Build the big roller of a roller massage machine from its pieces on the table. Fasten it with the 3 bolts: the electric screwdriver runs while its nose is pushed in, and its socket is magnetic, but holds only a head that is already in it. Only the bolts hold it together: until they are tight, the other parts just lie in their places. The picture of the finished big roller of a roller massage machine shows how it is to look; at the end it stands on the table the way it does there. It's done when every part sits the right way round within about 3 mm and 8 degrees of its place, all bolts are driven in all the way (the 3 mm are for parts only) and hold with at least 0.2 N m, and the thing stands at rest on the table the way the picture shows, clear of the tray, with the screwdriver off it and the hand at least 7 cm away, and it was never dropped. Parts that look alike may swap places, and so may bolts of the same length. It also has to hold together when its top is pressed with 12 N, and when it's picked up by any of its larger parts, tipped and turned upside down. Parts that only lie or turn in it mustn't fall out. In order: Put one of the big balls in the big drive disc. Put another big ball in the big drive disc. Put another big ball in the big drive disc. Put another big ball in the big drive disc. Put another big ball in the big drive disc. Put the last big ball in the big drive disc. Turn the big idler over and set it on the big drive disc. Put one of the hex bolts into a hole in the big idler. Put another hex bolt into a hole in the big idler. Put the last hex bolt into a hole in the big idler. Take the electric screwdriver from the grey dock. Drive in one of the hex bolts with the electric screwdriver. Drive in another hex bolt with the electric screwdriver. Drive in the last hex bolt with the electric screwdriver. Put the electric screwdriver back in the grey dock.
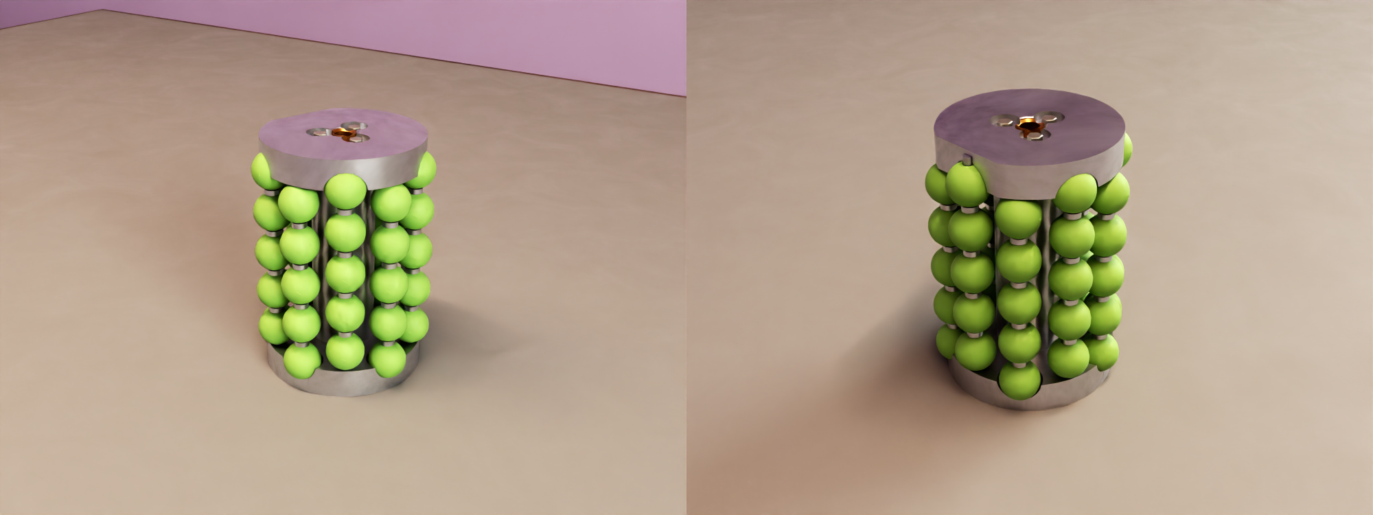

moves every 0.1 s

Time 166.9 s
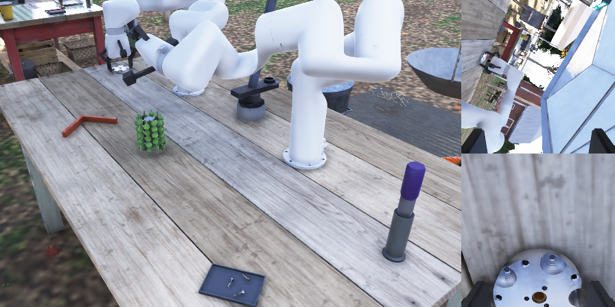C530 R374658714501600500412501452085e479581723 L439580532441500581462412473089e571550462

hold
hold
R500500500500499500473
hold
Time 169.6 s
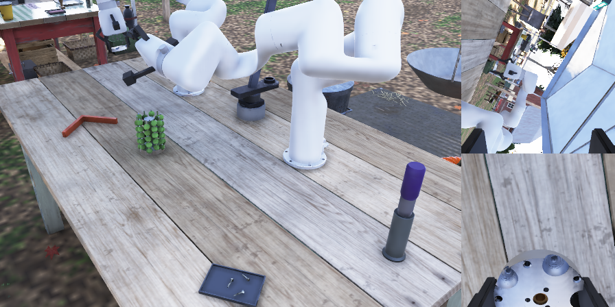C530 R379629700520597484410512458072e472569722 L439580532441500581462412473089e571550462

R517481449492504489500
R519482447492503489500
R520483448492503489500
R520484448491504489500e492498501
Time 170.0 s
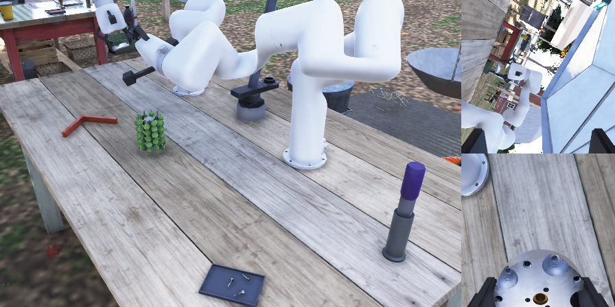C530 R387621679533590472410521461072e468566722 L439580532441500581462412473089e571550462

R519485448491504489500
R519486449492503490500
R519486448492503490500
R519485448492504490500e490501502
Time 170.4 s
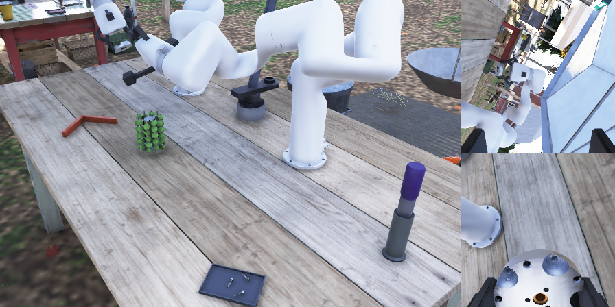C530 R394615657543581461412529463072e465565722 L439580532441500581462412473089e571550462

R517484448492504489500
R516484449492504490500
R516485449492504490500
R517484447491504490500e485504502
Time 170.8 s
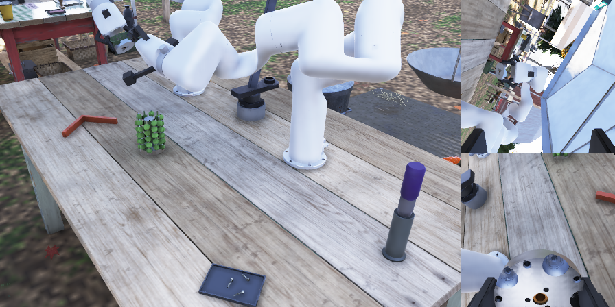C530 R401609636552570451415538464072e459565722 L439580532441500581462412473089e571550462

R518484447491504490500
R518483448492504490500
R517483448492504490500e481504501
R518483447492504490500
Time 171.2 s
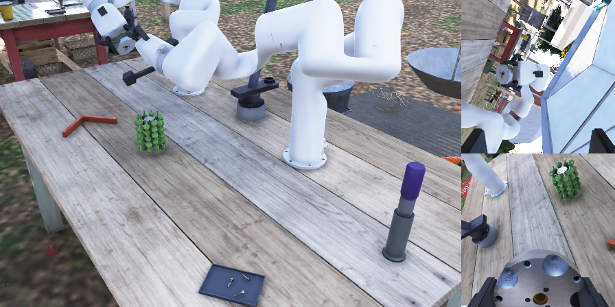C530 R409602614558556442419546464072e451565722 L439580532441500581462412473089e571550462

R517484449492505490500
R518484449492505490500
R517485449491505490500e470508497
R517485449491504490500
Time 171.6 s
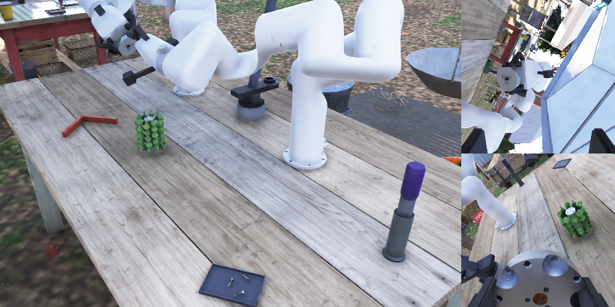C530 R416595592562541433424554463072e440566721 L439580532441500581462412473089e571550462

R517484449492504490500
R517484449492505490500
R517484450492505489500
R518484450492505489500
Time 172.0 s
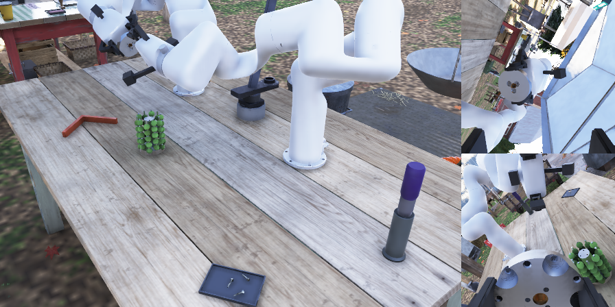C530 R423588571563524426431560460072e422569715 L439580532441500581462412473089e571550462

R519484450492505490500
R519485449492505490500
R516486449492505490500
R514489457494504492500
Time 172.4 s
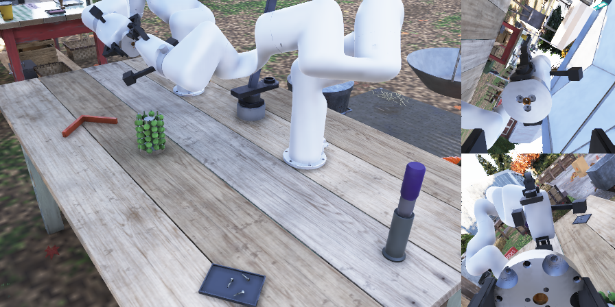C530 R430582550561507421437565457072e401575700 L439580532441500581462412473089e571550462

R510492468496503494500
R505495482497503496500
hold
R501500499
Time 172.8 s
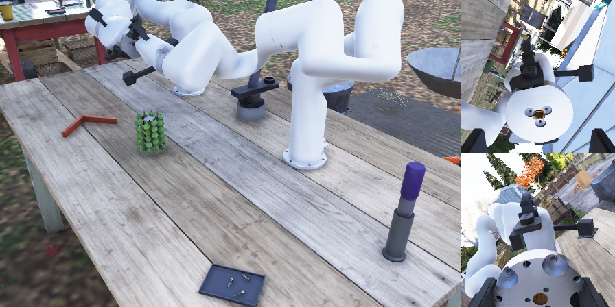C530 R433580541559500419440567456072e393581690 L439580532441500581462412473089e571550462

hold
hold
hold
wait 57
L499500501
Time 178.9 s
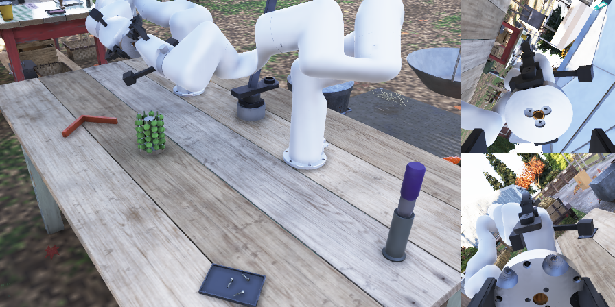C530 R433580541559500419440567456072e393581690 L439580532441500581462412473089e571550462

L494500506501500500500
L490501512502500499500
L489501515
L490500513
